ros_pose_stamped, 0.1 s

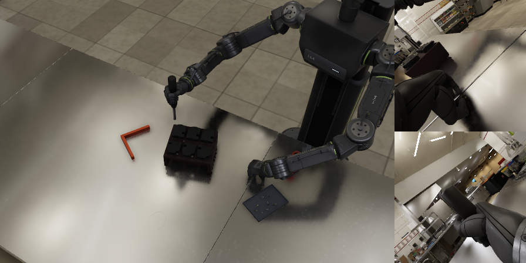R 712 -260 304, 64 76 7, 75 -64 13, 0, tips 29 54 86, 17 30 60, 5 28 59, -7 25 56, -18 24 54. L 558 47 -2, -12 -2 -99, -9 100 0, 3, tips 14 -28 90, 15 -51 92, 5 -37 62, -8 -33 56, -18 -32 50. Base. Camera 1361 515 1326, -45 -46 -76, -71 71 0
right_pose: {position: {x: 0.7120, y: -0.2601, z: 0.3040}, orientation: {x: -0.597, y: -0.329, z: -0.682, w: 0.264}}
right_gripper: {position: 0.0000}
right_thumb: {thumb_x: 0.0293, thumb_y: 0.0539, thumb_z: 0.0863}
right_index: {index_x: 0.0166, index_y: 0.0298, index_z: 0.0596}
right_middle: {middle_x: 0.0046, middle_y: 0.0284, middle_z: 0.0594}
right_ring: {ring_x: -0.0074, ring_y: 0.0248, ring_z: 0.0562}
right_little: {little_x: -0.0179, little_y: 0.0241, little_z: 0.0542}
left_pose: {position: {x: 0.5581, y: 0.0473, z: -0.0021}, orientation: {x: 0.046, y: -0.997, z: 0.005, w: 0.062}}
left_gripper: {position: 0.0031}
left_thumb: {thumb_x: 0.0145, thumb_y: -0.0280, thumb_z: 0.0900}
left_index: {index_x: 0.0150, index_y: -0.0510, index_z: 0.0916}
left_middle: {middle_x: 0.0051, middle_y: -0.0365, middle_z: 0.0619}
left_ring: {ring_x: -0.0081, ring_y: -0.0334, ring_z: 0.0556}
left_little: {little_x: -0.0181, little_y: -0.0325, little_z: 0.0501}
base: {forward: 0.0000, left: 0.0000, turn_left: 0.000}

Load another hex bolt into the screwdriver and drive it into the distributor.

right_pose: {position: {x: 0.7117, y: -0.2598, z: 0.3045}, orientation: {x: -0.599, y: -0.330, z: -0.681, w: 0.263}}
right_thumb: {thumb_x: 0.0283, thumb_y: 0.0561, thumb_z: 0.0850}
right_index: {index_x: 0.0178, index_y: 0.0377, index_z: 0.0465}
right_middle: {middle_x: 0.0046, middle_y: 0.0374, middle_z: 0.0494}
right_ring: {ring_x: -0.0087, ring_y: 0.0370, ring_z: 0.0430}
right_little: {little_x: -0.0187, little_y: 0.0342, little_z: 0.0382}
left_pose: {position: {x: 0.5578, y: 0.0479, z: -0.0048}, orientation: {x: 0.046, y: -0.997, z: 0.005, w: 0.061}}
left_gripper: {position: 0.0036}
left_thumb: {thumb_x: 0.0145, thumb_y: -0.0286, thumb_z: 0.0900}
left_index: {index_x: 0.0150, index_y: -0.0520, index_z: 0.0915}
left_middle: {middle_x: 0.0047, middle_y: -0.0367, middle_z: 0.0616}
left_ring: {ring_x: -0.0081, ring_y: -0.0334, ring_z: 0.0557}
left_little: {little_x: -0.0180, little_y: -0.0325, little_z: 0.0502}
base: {forward: 0.0001, left: 0.0000, turn_left: 0.000}
